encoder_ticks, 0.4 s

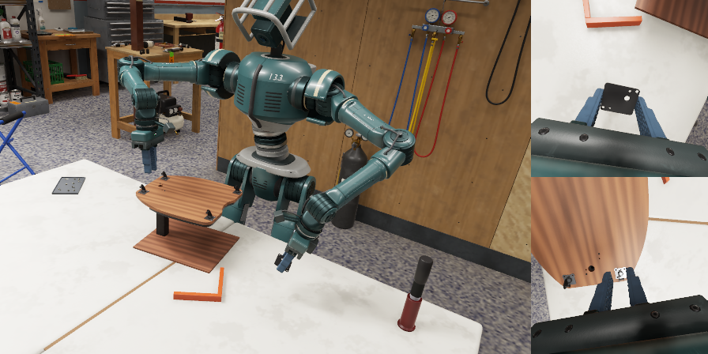R joints 91 40 -94 98 -88 79 -49, 485 -140 271, 4 13 -99, 96 28 8, 22. L joints 66 66 -92 89 -77 56 -61, 446 329 118, 5 -37 -93, -97 -25 5, 49. Torso joints 478. Base. Camera 1336 731 808, -80 -44 -41, -52 85 10
3084,2498,977,3164,1046,2946,1496,22,2801,2804,1002,3065,1168,2683,1358,49,478,0,0,2048

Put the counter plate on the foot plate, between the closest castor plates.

3013,2575,1061,3198,1140,2813,1358,22,2771,2804,1073,3134,1350,2628,1167,38,479,0,0,2048
